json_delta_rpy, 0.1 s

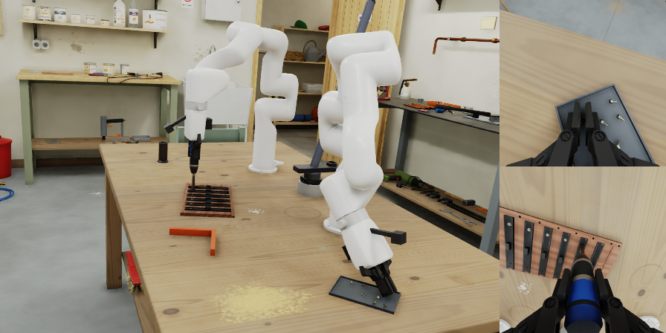R 450 -56 160, 0 -1 -100, 0 -100 1, 31. L 192 712 32, -24 62 -74, 93 36 0, 6. Camera 873 1490 560, -37 -89 -27, -93 36 7

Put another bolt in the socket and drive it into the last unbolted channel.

{"right": {"grip": 0.00}, "left": {"grip": 0.04}}
